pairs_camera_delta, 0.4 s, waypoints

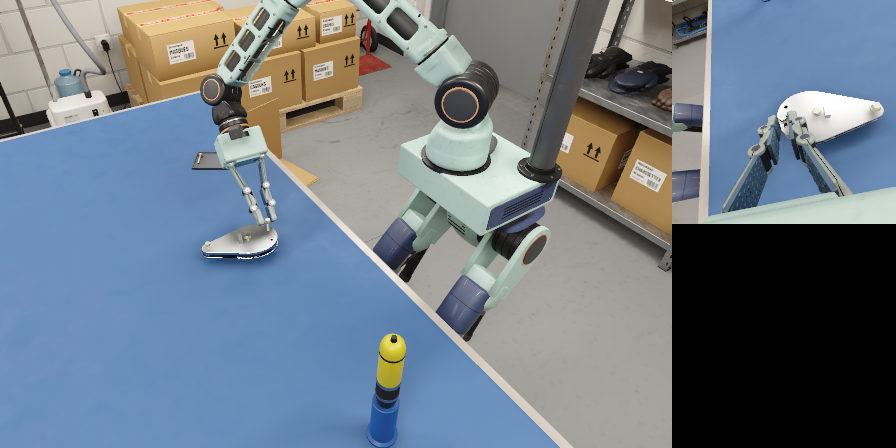R -152 -21 1097, 34 94 -3, -87 30 -38, 14. Camera 752, 1 -77 -64

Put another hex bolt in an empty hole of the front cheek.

position x=-2 y=+5 z=+6 rotation rx=-4.1 ry=+1.8 rz=-1.6 grip=-6
